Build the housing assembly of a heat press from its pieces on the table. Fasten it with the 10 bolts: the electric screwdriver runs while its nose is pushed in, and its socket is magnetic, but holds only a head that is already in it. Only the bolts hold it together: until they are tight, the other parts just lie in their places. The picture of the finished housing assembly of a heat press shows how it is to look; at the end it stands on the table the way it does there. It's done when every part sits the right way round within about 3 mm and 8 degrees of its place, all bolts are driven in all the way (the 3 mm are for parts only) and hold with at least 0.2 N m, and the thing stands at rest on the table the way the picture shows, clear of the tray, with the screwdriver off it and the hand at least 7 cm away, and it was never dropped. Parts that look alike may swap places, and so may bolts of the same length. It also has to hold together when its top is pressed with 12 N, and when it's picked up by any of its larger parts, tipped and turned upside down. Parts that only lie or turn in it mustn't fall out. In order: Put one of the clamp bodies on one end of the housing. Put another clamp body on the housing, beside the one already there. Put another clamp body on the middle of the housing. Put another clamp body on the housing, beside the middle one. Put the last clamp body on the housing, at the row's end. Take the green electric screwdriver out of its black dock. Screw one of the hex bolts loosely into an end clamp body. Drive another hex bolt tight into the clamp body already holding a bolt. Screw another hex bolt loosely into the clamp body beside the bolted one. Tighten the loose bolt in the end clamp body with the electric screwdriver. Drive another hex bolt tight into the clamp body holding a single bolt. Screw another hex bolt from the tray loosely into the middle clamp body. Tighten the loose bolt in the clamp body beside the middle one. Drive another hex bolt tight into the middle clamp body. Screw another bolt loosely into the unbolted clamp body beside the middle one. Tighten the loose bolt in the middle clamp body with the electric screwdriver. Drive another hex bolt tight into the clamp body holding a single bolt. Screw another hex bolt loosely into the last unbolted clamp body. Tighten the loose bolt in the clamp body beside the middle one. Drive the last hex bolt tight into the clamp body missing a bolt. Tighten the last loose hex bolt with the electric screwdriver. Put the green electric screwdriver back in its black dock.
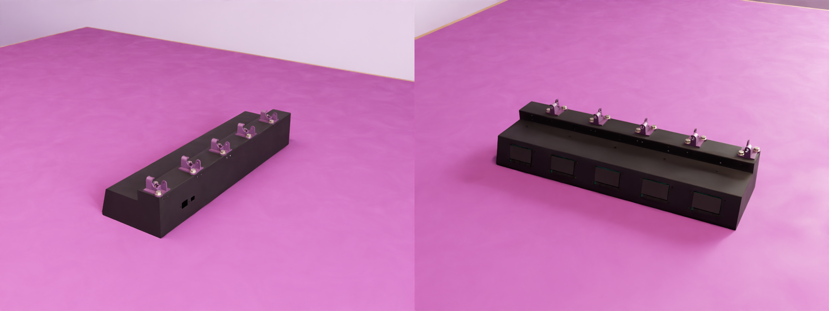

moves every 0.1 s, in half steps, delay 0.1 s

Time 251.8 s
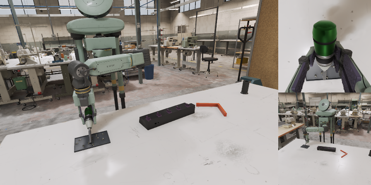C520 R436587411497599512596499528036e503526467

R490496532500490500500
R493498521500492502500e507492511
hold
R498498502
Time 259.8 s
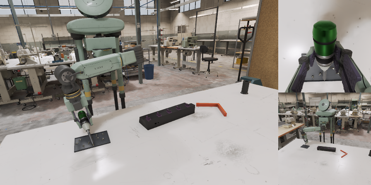C520 R431589408509598517588484545036e493522458

R501500496
hold
R502500498498500502500
R502500498495498509500
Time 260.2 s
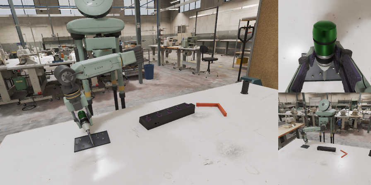C520 R431589408509598518588484545036e492522458

R502500498492494513500
R502500498490492515500
R501500496492492515500
R501500496495494509500
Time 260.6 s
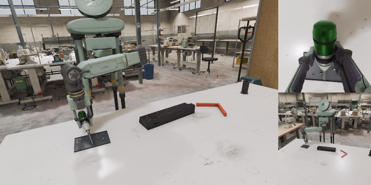C520 R431589408499599512587495549036e497524462

hold
R502498500
R500496502500500502500
R495494507499498506500
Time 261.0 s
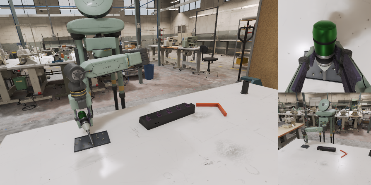C520 R431589408496599510586498551036e499525464

R492494513495496509500
R492494515495494509500
R492496515495496509500
R495498509
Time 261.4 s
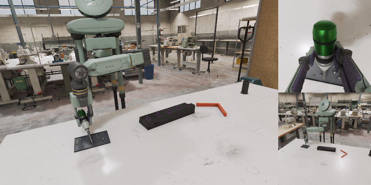C520 R430589410490599507584505554036e502526467

hold
hold
hold
hold
hold
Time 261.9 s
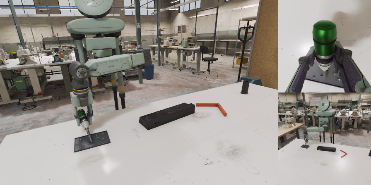C520 R429589411489599506584506554036e504526468

hold
hold
hold
hold
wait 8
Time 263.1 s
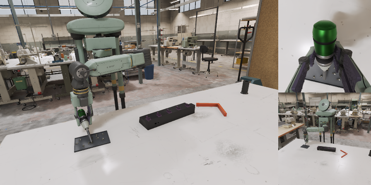C520 R429589411489599506584506554036e504526468

hold
hold
hold
hold
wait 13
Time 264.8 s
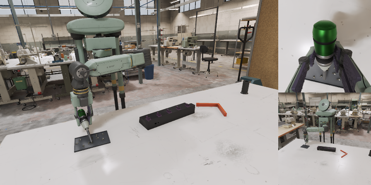C520 R429589411489599506584506554036e504526468

R506486503
R519470504
R537458507496488501500
R558452511488472504500
